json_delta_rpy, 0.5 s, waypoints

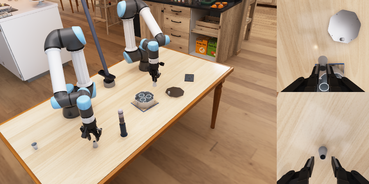R 468 -518 79, 0 -1 -100, -87 -50 0, 45. L 400 146 144, 0 0 -100, 99 -16 0, 17. Camera 1403 -985 1093, -59 56 -58, 72 69 -8

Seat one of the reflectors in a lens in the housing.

{"right": {"position": {"x": 0.1, "y": 0.1, "z": -0.1}, "rotation": {"roll": 0.1, "pitch": 0.0, "yaw": 0.0}}, "left": {"position": {"x": 33.6, "y": -107.1, "z": -8.3}, "rotation": {"roll": -0.5, "pitch": 0.0, "yaw": 1.1}, "grip": 0.14}}
